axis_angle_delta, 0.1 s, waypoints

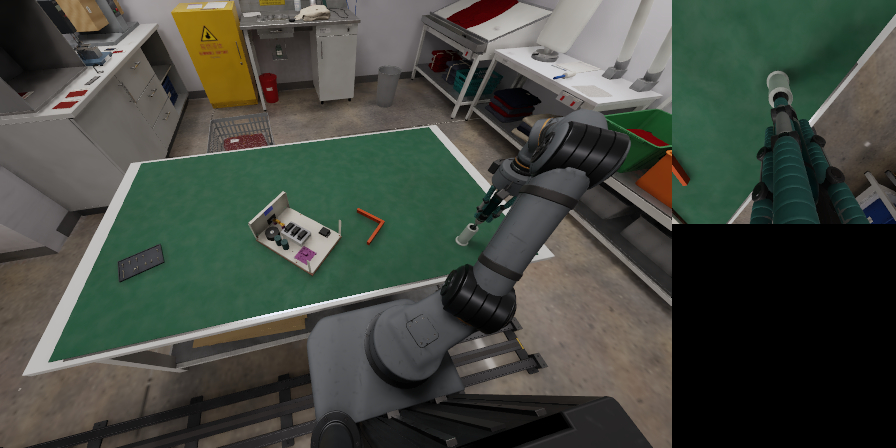R 376 -453 174, 0 0 -100, -25 -97 0, 30. Base. Camera 12 152 771, 58 -13 -80, -22 -98 0

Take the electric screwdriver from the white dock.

position: 0.0 0.1 0.1; rotation: 0.95 0.30 0.01 0.8; gripper: 0.0
base: 0.0 0.0 0.0
